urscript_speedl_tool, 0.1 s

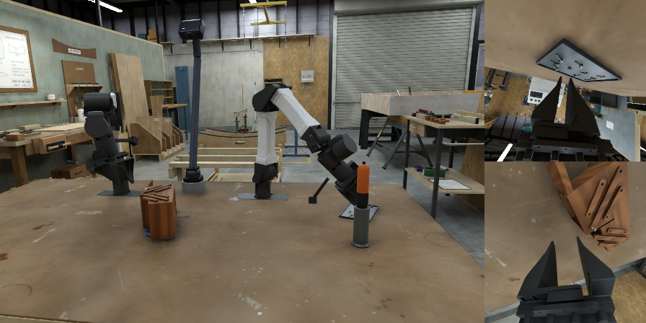R -367 268 1010, 22 97 -8, 96 -23 -17, 40. L 356 381 1050, 70 71 -7, 6 3 100, 14. Camera 419, -1 21 98, 100 3 0

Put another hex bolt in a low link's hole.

speedl(in_tool([0.000, 0.000, 0.000, 0.00, 0.00, 0.00]), a=5) # right
rq_move(118) # right
speedl(in_tool([0.017, 0.011, 0.040, -0.08, 0.03, -0.02]), a=5) # left
rq_move(207) # left
